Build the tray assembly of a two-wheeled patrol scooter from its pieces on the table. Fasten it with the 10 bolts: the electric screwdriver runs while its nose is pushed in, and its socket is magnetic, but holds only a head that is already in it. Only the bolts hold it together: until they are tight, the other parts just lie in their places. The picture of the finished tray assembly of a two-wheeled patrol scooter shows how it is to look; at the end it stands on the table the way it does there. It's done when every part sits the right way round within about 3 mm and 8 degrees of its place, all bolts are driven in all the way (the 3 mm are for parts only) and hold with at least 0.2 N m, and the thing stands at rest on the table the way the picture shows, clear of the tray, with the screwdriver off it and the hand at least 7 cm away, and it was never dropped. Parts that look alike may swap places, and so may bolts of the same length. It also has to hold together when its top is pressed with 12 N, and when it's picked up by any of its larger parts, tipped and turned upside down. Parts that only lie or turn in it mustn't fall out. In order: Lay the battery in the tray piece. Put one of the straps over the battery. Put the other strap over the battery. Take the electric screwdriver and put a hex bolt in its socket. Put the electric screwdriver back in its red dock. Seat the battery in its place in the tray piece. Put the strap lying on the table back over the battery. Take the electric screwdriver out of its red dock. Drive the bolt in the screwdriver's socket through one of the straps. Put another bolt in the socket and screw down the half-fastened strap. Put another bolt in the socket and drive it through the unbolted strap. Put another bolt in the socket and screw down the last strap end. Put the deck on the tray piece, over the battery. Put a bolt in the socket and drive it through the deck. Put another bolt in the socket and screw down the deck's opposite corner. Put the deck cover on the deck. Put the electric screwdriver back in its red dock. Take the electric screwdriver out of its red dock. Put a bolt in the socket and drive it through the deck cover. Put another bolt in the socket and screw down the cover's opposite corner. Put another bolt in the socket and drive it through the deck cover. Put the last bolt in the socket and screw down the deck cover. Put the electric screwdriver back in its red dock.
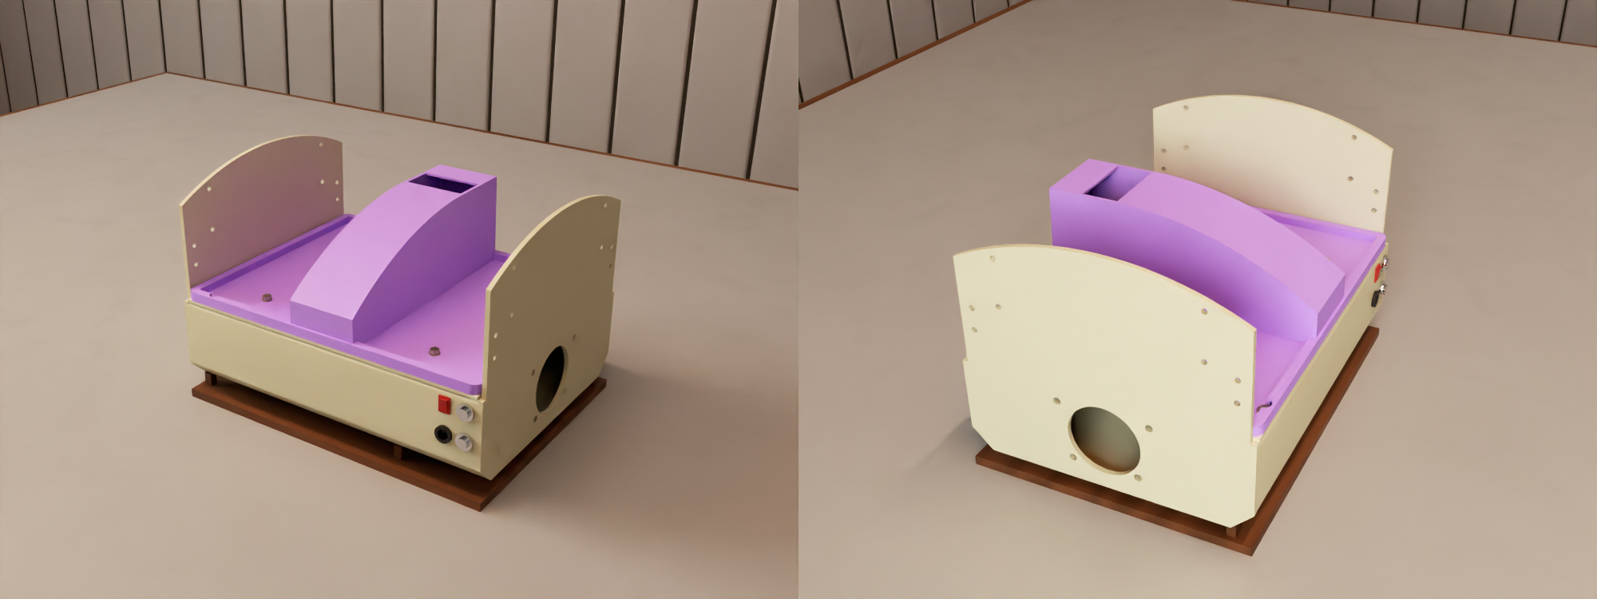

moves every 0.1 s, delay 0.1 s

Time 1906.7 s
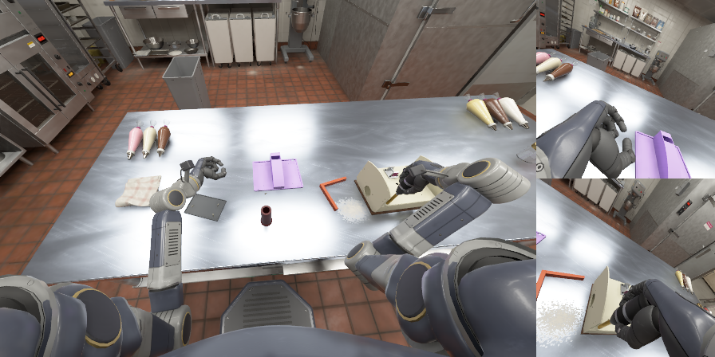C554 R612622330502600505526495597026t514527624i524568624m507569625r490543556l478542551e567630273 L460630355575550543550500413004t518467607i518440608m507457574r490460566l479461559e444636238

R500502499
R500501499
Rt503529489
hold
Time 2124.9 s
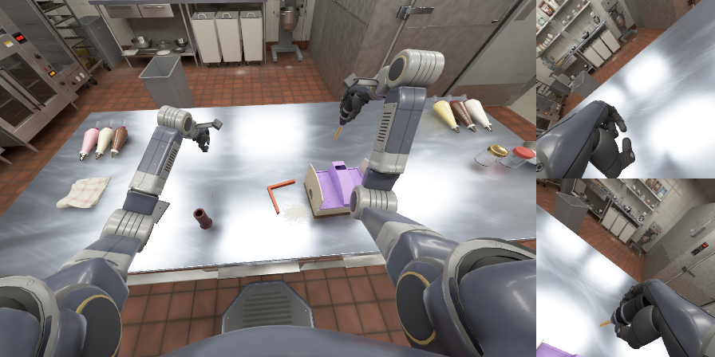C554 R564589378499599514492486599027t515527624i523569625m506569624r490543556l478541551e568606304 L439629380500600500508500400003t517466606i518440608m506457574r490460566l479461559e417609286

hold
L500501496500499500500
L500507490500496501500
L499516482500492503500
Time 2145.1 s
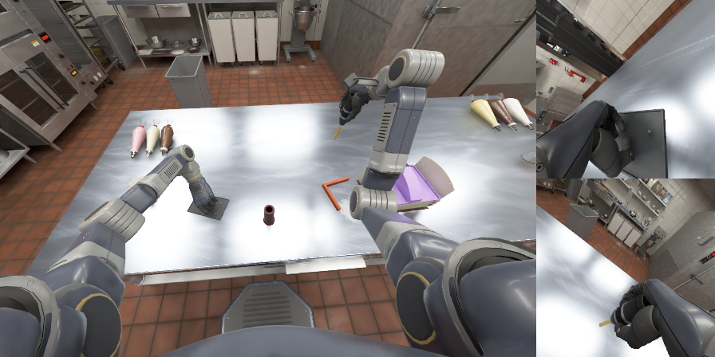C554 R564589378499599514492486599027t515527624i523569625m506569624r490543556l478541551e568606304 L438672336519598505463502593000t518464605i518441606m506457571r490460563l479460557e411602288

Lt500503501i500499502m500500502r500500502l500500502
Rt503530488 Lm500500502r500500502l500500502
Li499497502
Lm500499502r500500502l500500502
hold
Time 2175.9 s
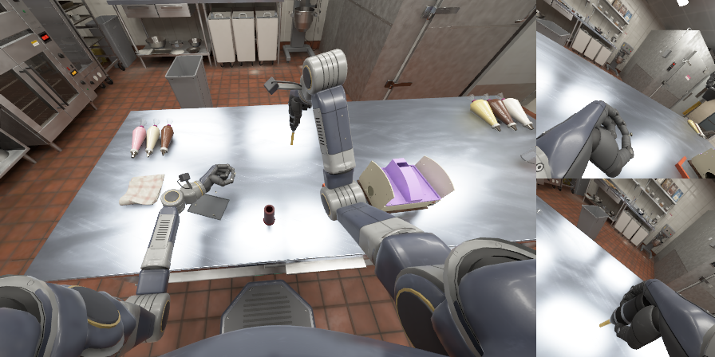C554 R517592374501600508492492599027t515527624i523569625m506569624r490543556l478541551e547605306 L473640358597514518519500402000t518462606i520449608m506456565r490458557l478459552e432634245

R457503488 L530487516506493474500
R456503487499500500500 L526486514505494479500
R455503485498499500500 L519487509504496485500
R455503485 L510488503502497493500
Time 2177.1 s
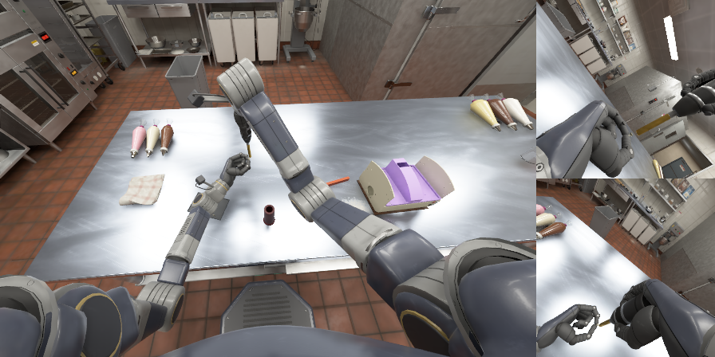C554 R483595363501600503492497600027t516527624i523569625m506569624r490543556l478541551e528601304 L484631365594479527527500404000t518462606i520449608m506456565r490458557l478459552e437634250

hold
hold
hold
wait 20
L502500498501500498500
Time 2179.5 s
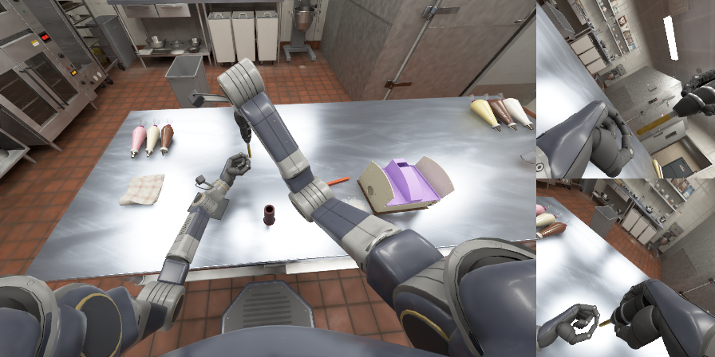C554 R483595363501600503492497600027t516527624i523569625m506569624r490543556l478541551e528601304 L484631365594479527528500404000t518462606i520449608m506456565r490458557l478459552e437634250

L504500498502500496500
L503498498502500496500
Rt502529489 L502496498
L501495498
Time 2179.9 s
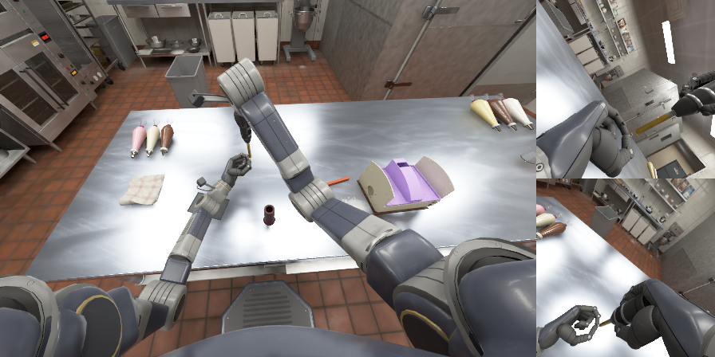C554 R483595363501600503492497600027t516527624i523569625m506569624r490543556l478541551e528601304 L485631365593474526528501404000t518462606i520449608m506456565r490458557l478459552e438634250

L500495498
L500495499
L500494499
L500494499
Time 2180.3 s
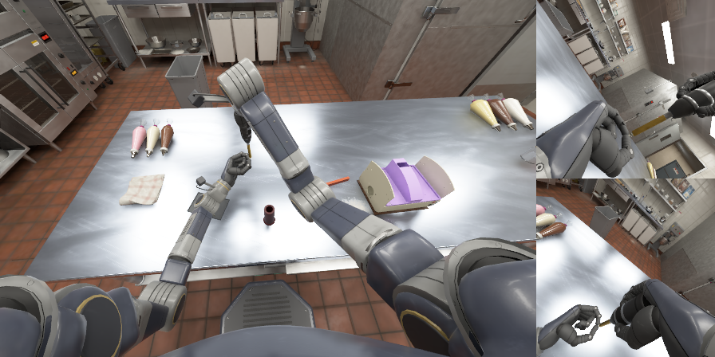C554 R483595363501600503492497600027t516527624i523569625m506569624r490543556l478541551e528601305 L485629365593474526528501404000t518462606i520449608m506456565r490458557l478459552e437634250

L501495499
Ri498485495 L501495499
Ri498485496 L501495499
hold
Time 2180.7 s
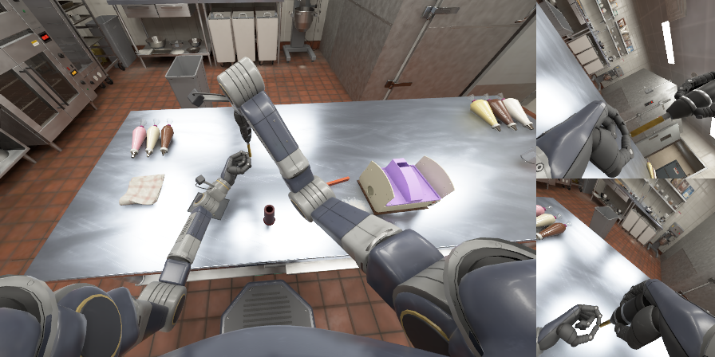C554 R483595363501600503492497600027t515527624i523569625m506569624r490543556l478541551e528601305 L485628365593474526528501404000t518462606i520449608m506456565r490458557l478459552e437634250

hold
L500500499
L500503498
L500506498
L500507499
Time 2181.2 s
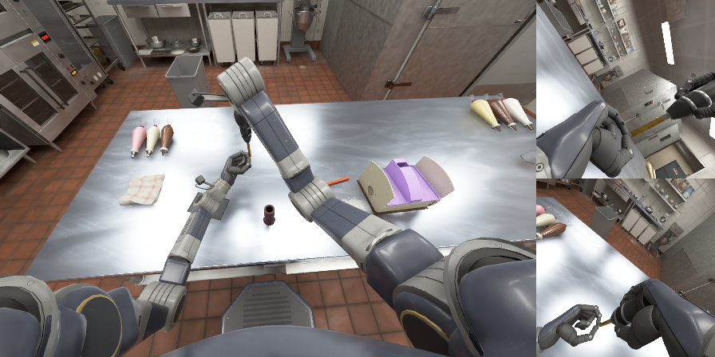C554 R483595363501600503492497600027t515527624i523569625m506569624r490543556l478541551e528601304 L485628365593473526528501404000t518462606i520449608m506456565r490458557l478459552e438634250

L501505499
Lt501496498
hold
hold
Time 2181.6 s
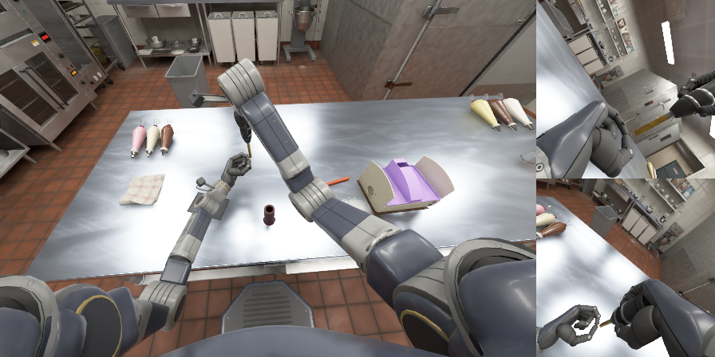C554 R483595363501600503492497600027t515527624i523569625m506569624r490543556l478541551e528601304 L485630365593474526528501404000t518462606i520449608m506456565r490458557l478459552e438634250

hold
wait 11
L502498499499500501500
L502497499
L501497498
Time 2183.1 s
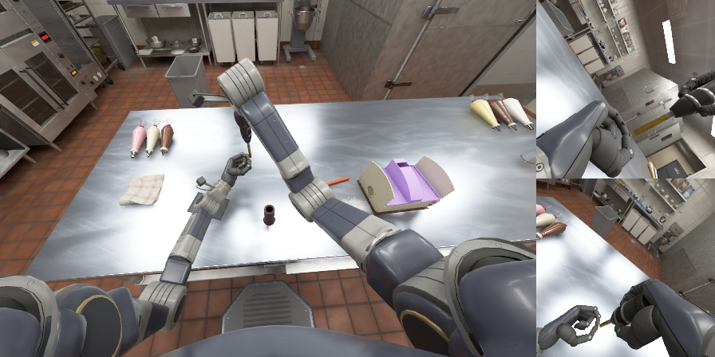C554 R483595363501600503492497600027t515527624i523569625m506569624r490543556l478541551e528601304 L485630365593475527528500404000t518462606i520449608m506456565r490458557l478459552e438634250

L501497498
hold
hold
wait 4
Lt502494497i501505497
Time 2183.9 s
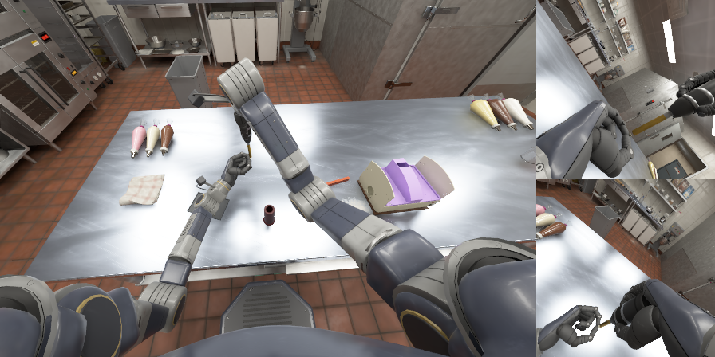C554 R483595363501600503492497600027t515527624i523569625m506569624r490543556l478541551e528601304 L485629365593475527528500404000t518462606i520449608m506456565r490458557l478459552e438635249

Lt502489494i501509494
Lt502487492i502512492
Lt502487492m500500499r500499499l500500499
Lt502486492
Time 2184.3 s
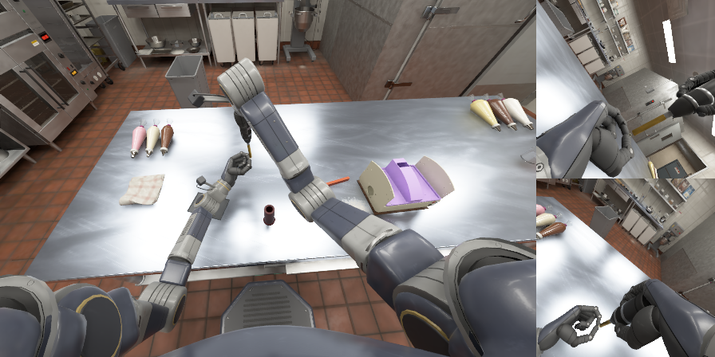C554 R483595363501600503492497600027t515527624i523569625m506569624r490543556l478541551e528601304 L485629365593475527528500404000t518461606i520449608m506456564r490458557l478459552e438635250

Lm500499499l500499499
Lm500499499
hold
Lr499500499
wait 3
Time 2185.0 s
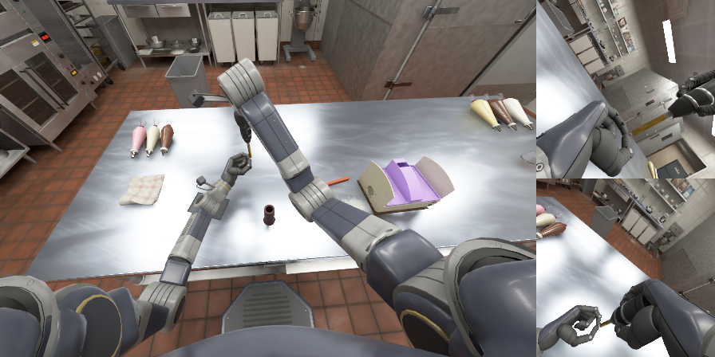C554 R483595363501600503492497600027t515527624i523569625m506569624r490543556l478541551e528601304 L485629365593475527528500404000t519461606i519449608m506455563r489457556l478458551e438635250

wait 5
Lt503486491
hold
hold
hold
Rt503529489 Lt502486491
L500499499
L499499499
L498498499501500500500
L499497499
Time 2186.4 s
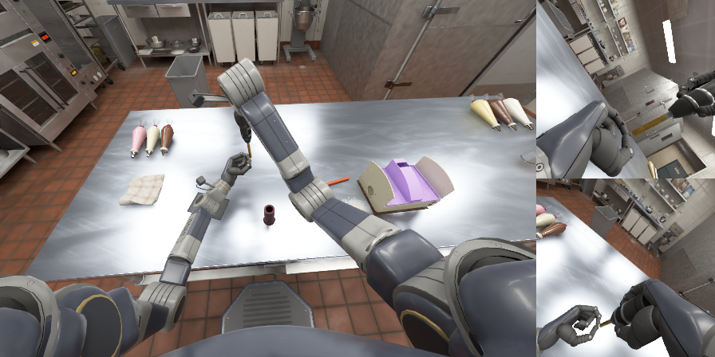C554 R483595363501600503492497600027t516527624i523569625m506569624r490543556l478541551e528601305 L485629365593475527528500404000t519461606i519449608m506455563r489457556l478458551e438635250

L500496499
L501495498
L501495498
L500493499
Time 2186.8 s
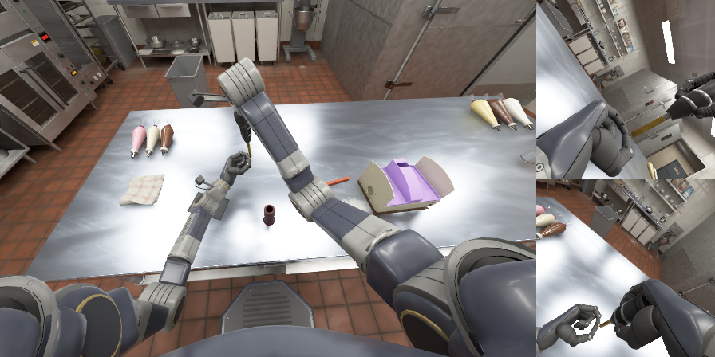C554 R483595363501600503492497600027t516527624i523569625m506569624r490543556l478541551e528601305 L485628365593475527528501404000t518461606i519449608m506455563r489457556l478458551e438635249

L500493499
L501492499e495498502
L501492499
L500492499
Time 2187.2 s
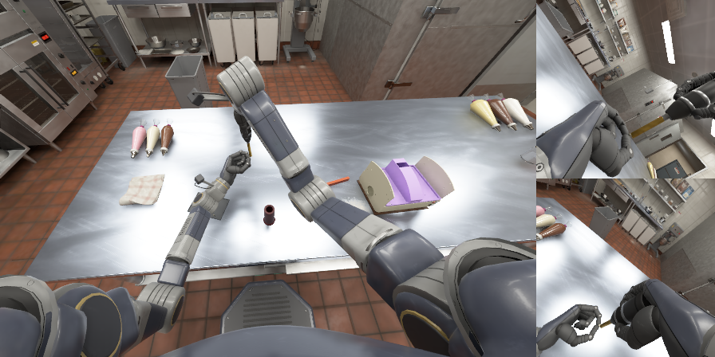C554 R483594363501600503492497600027t515527623i523569625m506569624r490543556l478541551e528601305 L484626365593475527528500404000t518461606i519449608m506455563r489457556l478458551e436634249

L501492498
hold
L501494499
L500496499500500500500
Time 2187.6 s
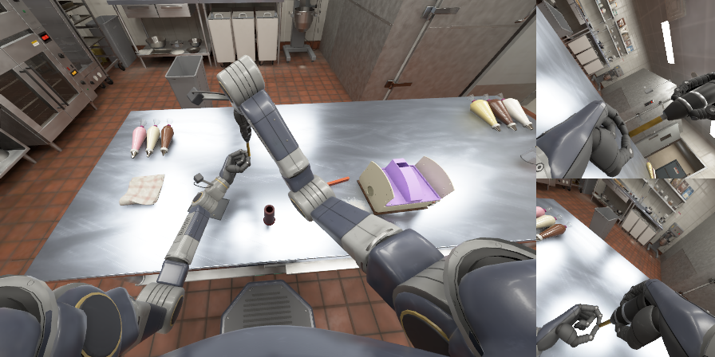C554 R482594363501600504492497600027t515527623i523569625m506569624r490543556l478541551e528601305 L485625365593474526527501404000t518461606i519449608m506455563r489457556l478458551e436634249

L501498499
L501501499
L501503499
L501504499
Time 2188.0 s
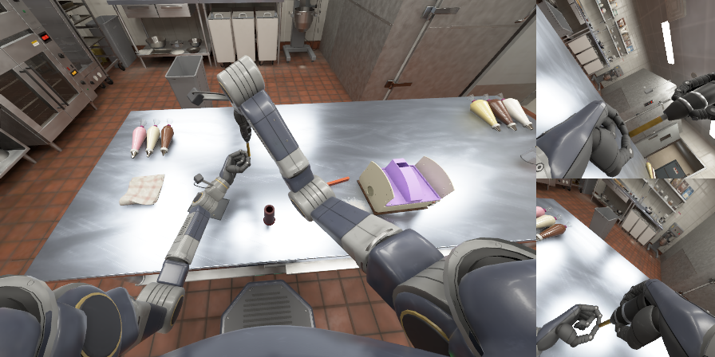C554 R482594363501600503492497600027t515527623i523569625m506569624r490543556l478541551e528601305 L484626365593474526527501404000t518461606i519449608m506455563r489457556l478458551e437634249

L501503499
hold
hold
hold
hold
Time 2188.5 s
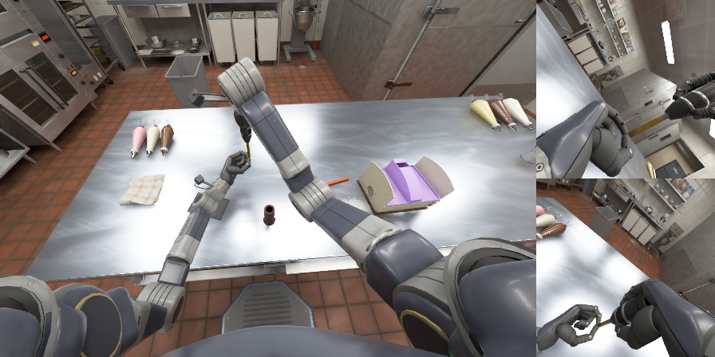C554 R483595363501600503492497600027t515527623i523569625m506569624r490543556l478541551e528601305 L485627365593474526527501404000t518461606i519449608m506455563r489457556l478458551e437634249

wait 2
Lt503489493i502509494r500499500
L501499500t503491495i501507496
Lt503493495i501506497
L501499499t503494496i501504498
Rt504529489 Lt502495497
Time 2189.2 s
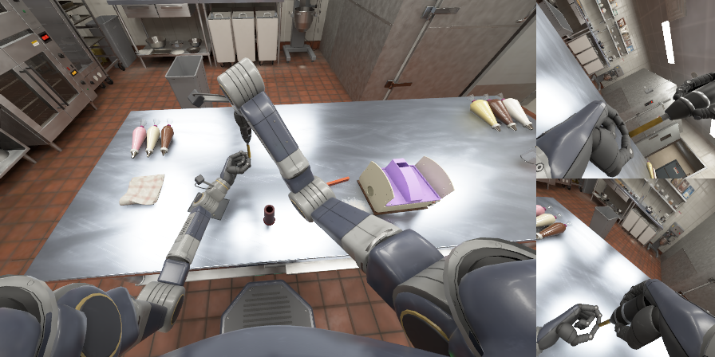C554 R483595363501600503492497600027t515527623i523569625m506569624r490543556l478541551e528601304 L485627365593474526527501404000t518461606i519449608m506455563r490457556l478458551e437634250

Lt502496498i501503499
L501500499m500501501r500501501l501501501
L501502499t501497498m500501502
L501505500i500502499r500501502l501501502
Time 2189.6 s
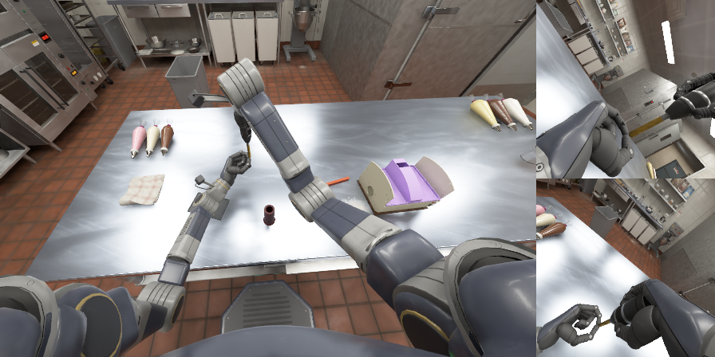C554 R483595363501600503492497600027t517527623i523570625m506569624r490543556l478541551e528601304 L485628365593474526527501404000t518462607i520450608m506456564r490458557l478459552e437634250

Rt502529489 L501509500m500500502
L501510499m500500502r500500502
L501508498t500496498l500500501
L501505498t499498499
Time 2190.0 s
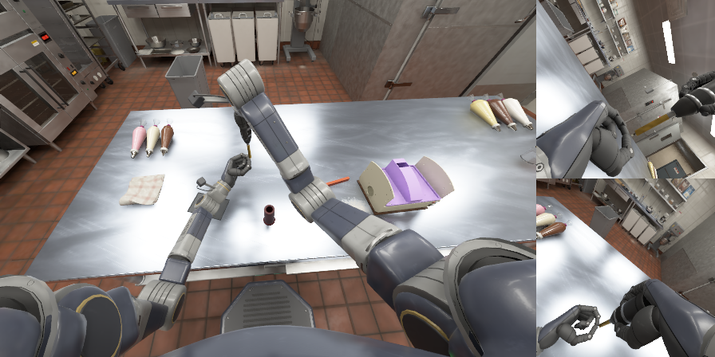C554 R483596363501600503492497600027t516527623i523570625m506569624r490543556l478541551e529601304 L485632365593474526527501404000t519461606i520450607m506456566r490458559l479459553e437634250

Lm500500501r500501501
Ll501501501
Lt500498499i500501499
Lm500500501
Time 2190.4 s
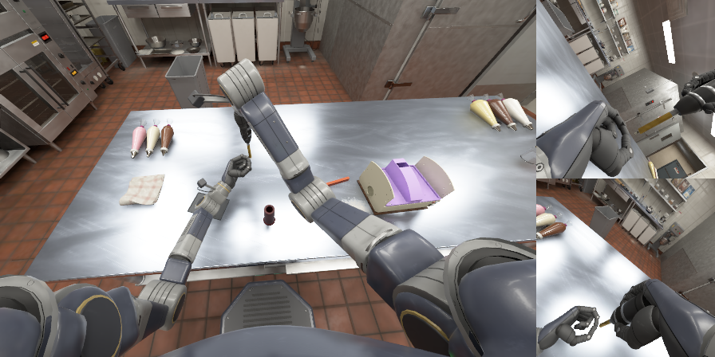C554 R483596363501600503492497600027t516527623i523570625m506569624r490543556l478541551e528601304 L485633365593474526527501404000t518461606i520450607m506456567r490459560l479460554e437634250

hold
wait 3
Rt501529489
hold
hold
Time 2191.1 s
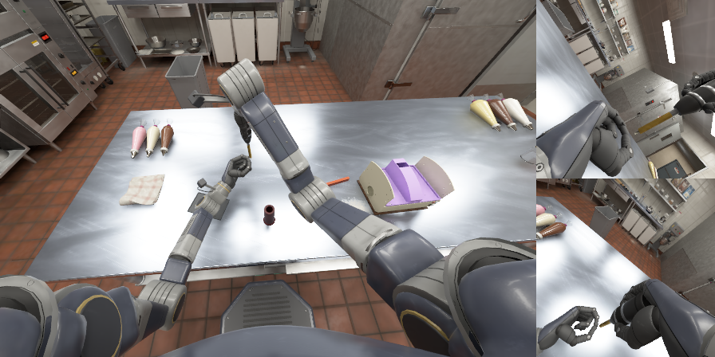C554 R483596363501600503492497600027t516527623i523570625m506569624r490543556l478541551e528601304 L485633365593474526527500404000t518460606i520450607m506456568r490459560l479460555e437634250

hold
hold
Rt503529489
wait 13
Rt504529489
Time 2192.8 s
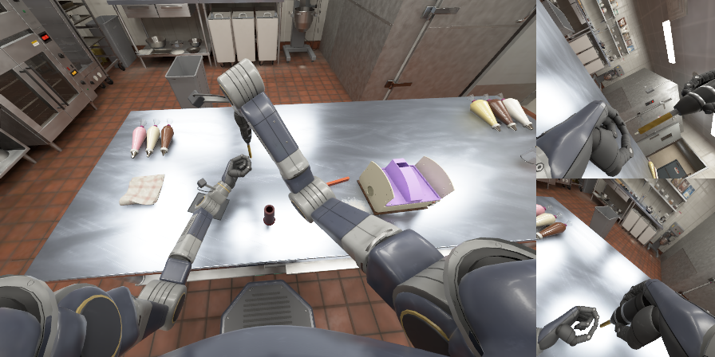C554 R483596363501600503492497600027t515527623i523570625m506569624r490543556l478541551e528601304 L485633365593474526527500404000t518460606i520450607m506456568r490459560l479460555e437634250

hold
hold
hold
hold
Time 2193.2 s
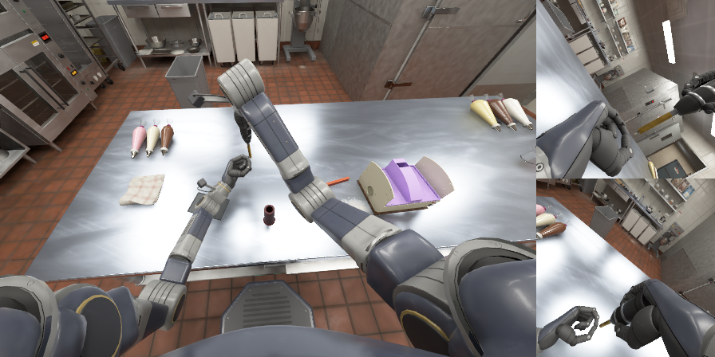C554 R483596363501600503492497600027t516527623i523570625m506569624r490543556l478541551e528601304 L485633365593474526527500404000t518460606i520450607m506456568r490459560l479460555e437634250

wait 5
Rt502529490m500486495
hold
R506498500 L497499497499499503500
R516498504t502529489 L490498493497497510500
R524498507500501500500 L484497491495495516500r500500501
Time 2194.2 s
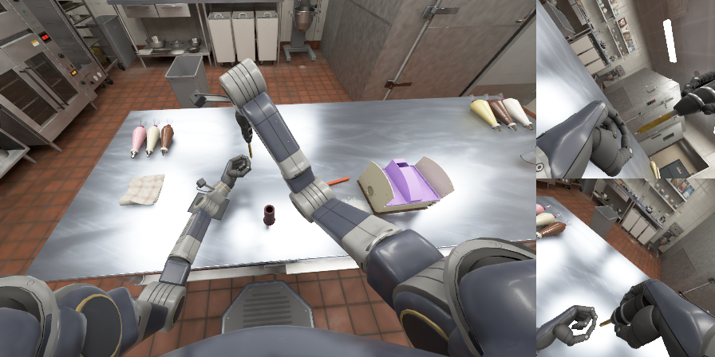C554 R486596364501600503492497600027t516527624i523570625m506569624r490543556l478541551e530602305 L483633364594481529529500404000t518460606i520450607m506456568r490459560l479460555e437635247

R528497508 L483497490494494518500t500500499i500498500m500500502r500500502l500500502e497502480
R529498509500501500500 L483497489493494519500t500502500i499494500m500501504r500501505l500501504
R529498509t503529489 L482497490493494520500t500504501i499492501m500501504r500501505
R530498508500501501500e518503503 L482497491492494519500t500506501i499492501m500501504r500501503
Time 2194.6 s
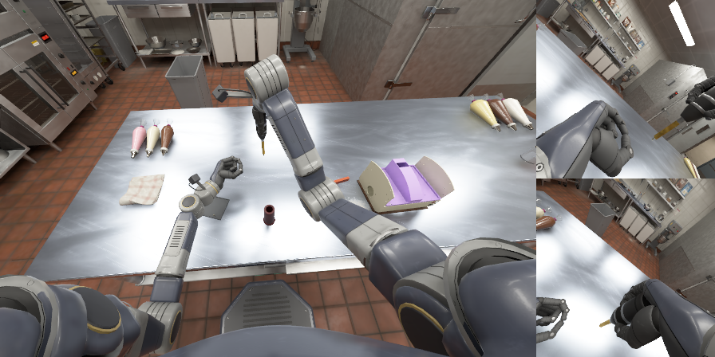C554 R498595369501600503493497600027t515527624i523569625m506569624r490543556l478541551e536603306 L475632360592512538538500408000t518462606i519445607m507457571r490460565l479461558e439636238

R531499507 L482497491491494519500m500500502l500500502
R533499506500501500500 L482497491491494519500m500499502l500500501
R538498507500501500500 L482497491491494518500
R544497508500502500500 L483497491492494515500
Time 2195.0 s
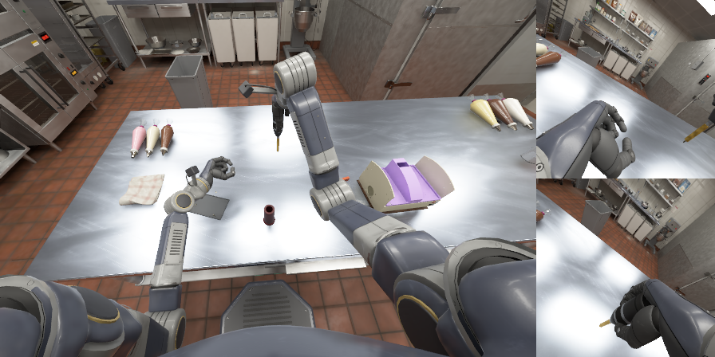C554 R513595372501600502495498600027t515527624i523569625m506569624r490543556l478541551e544605306 L466632357580542543547499412003t518466606i518440608m507456574r490460566l479461559e441636236

R547497507 L490498494496497509500
R547498505500501500500
R548497503500502501500 L501500499500500501500
R548496501 L501500499
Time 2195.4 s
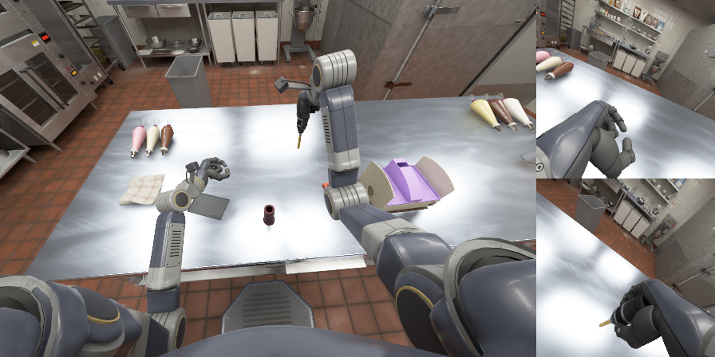C554 R534595375500600502497498600027t515527624i523569625m506569624r490543556l478541551e553606306 L463632355575550543550500413004t518467606i518440608m507456574r490460566l479461559e441636236

R549497499500501500500
R550499498500502500500
R550498498
R549497498500501500500
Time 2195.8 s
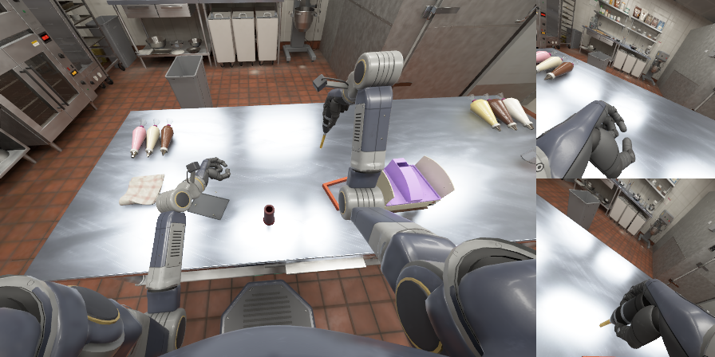C554 R556594376499600502500498600027t515527624i523569625m506569624r490543556l478541551e563606305 L464632355575550543550500413004t518467606i518440608m507456574r490460566l479461559e441636236

R548497497500502500500
R547497495
R547496495500501500500
R547495495500501500500
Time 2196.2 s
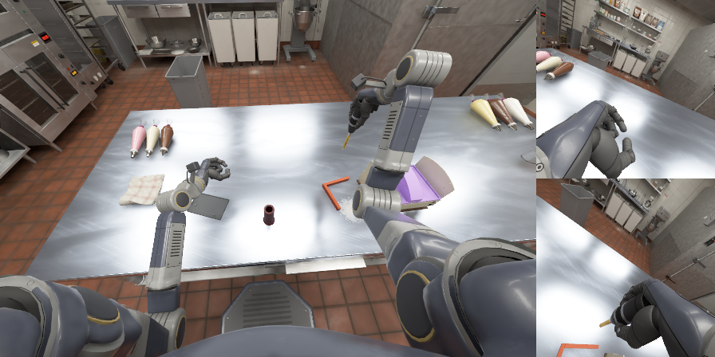C554 R578594374499600502502498600027t515527624i523569625m506569624r490543556l478541551e572605304 L463632355575550543550500413004t518467606i518440608m507456574r490460566l479461559e441636236

R547495495501502500500
R546496495501502500500
R546498494500502500500 L499499499
R546498494
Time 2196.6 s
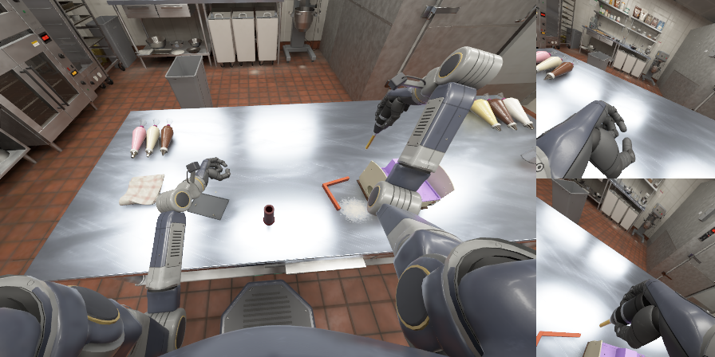C554 R599593373499600502504498600027t515527624i523569625m506569624r490543556l478541551e581602302 L463632355575550543550500413004t518467606i518440608m507456574r490460566l479461559e441636237

R546499495500501500500
R545499495500502501500
R547498495
R549496495
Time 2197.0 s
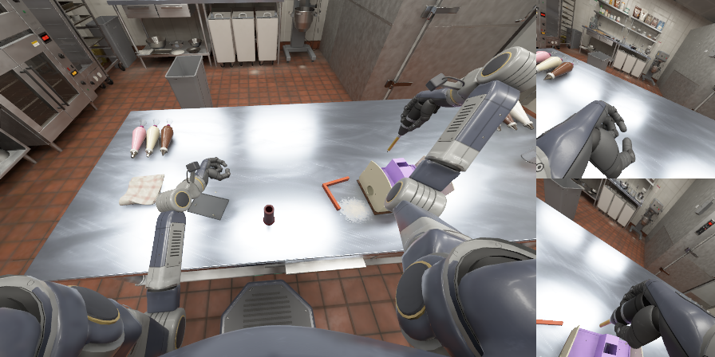C554 R621593371497600501506499600027t515527624i523569625m506569624r490543556l478541551e590596301 L463632355575550543550500413004t518467606i518440608m507456574r490460566l479461559e440636237

R548496494501502500500
R546498495
R541504496
R535511496500501499500
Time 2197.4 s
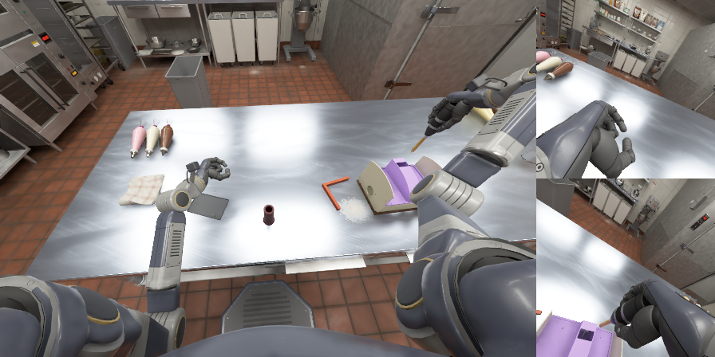C554 R641594370497600502508498600027t515527624i523569625m506569624r490543556l478541551e599587299 L463632356575550543550500413004t518467606i518440608m507456574r490460566l479461559e440636237

R523520497
R512527498
R504530499500501500500
R500528499
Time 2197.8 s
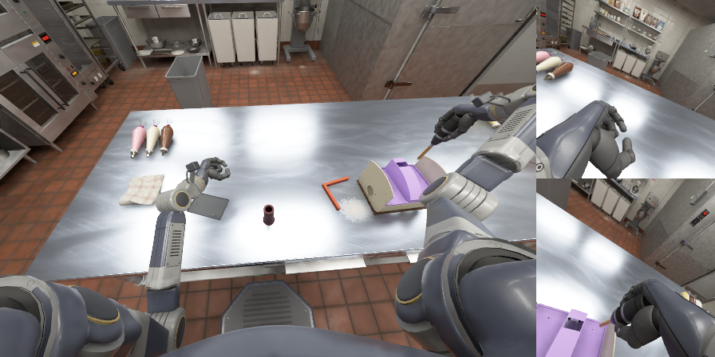C554 R649606369496600501509499600027t515527624i523569625m506569624r490543556l478541551e600589296 L463632356575550543550500413004t518467606i518440608m507456574r490460566l479461559e440636237

R499522498t504529489
R499516499
R498507499
Rt503529489
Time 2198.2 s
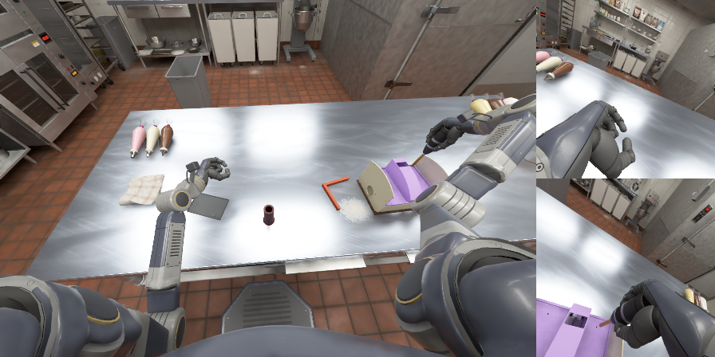C554 R649615369497600501509499600027t516527624i523569625m506569624r490543556l478541551e599593295 L463632355575550543550500413004t518467606i518440608m507456574r490460566l479461559e440636237

hold
hold
Rt502529489
hold
hold
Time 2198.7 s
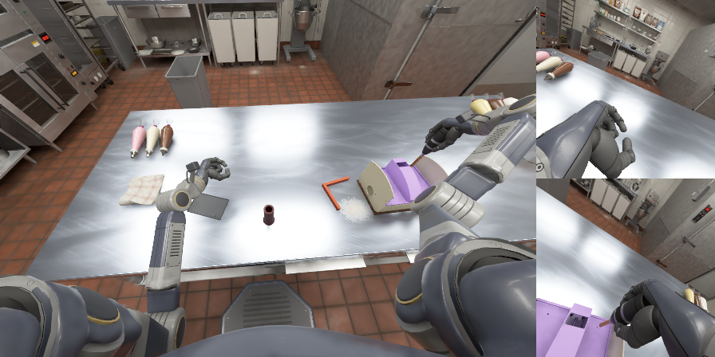C554 R649615369497600501509499600027t516527624i523569625m506569624r490543556l478541551e599593295 L463632356575550543550500413004t518467606i518440608m507456574r490460566l479461559e440636237

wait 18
Ri499485496
hold
Rt502529489
hold
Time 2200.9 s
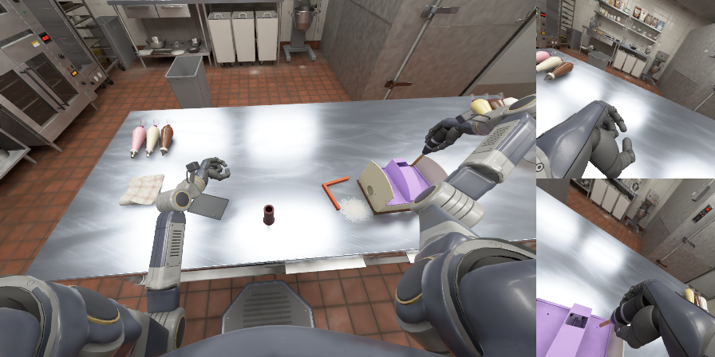C554 R649615369497600501509499600027t516527624i523569625m506569624r490543556l478541551e599593295 L463632356575550543550500413004t518467606i518440608m507456574r490460566l479461559e440636237

hold
hold
hold
hold
Rt503529489
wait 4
Rt504529489
R499498498
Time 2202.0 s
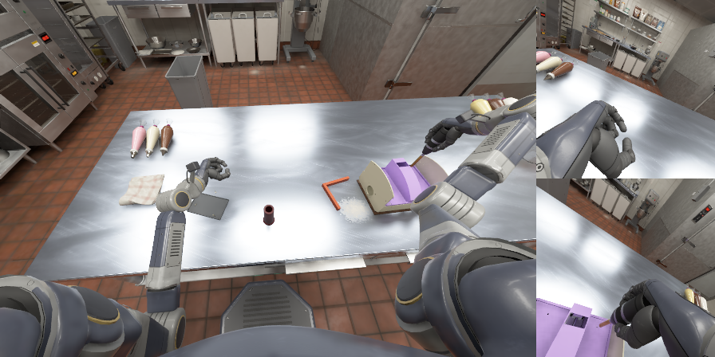C554 R649615369497600501509499600027t515527624i523569625m506569624r490543556l478541551e599593295 L463632356575550543550500413004t518467606i518440608m507456574r490460566l479461559e440636237

R499502498
R499507499
R499507499
R498505499
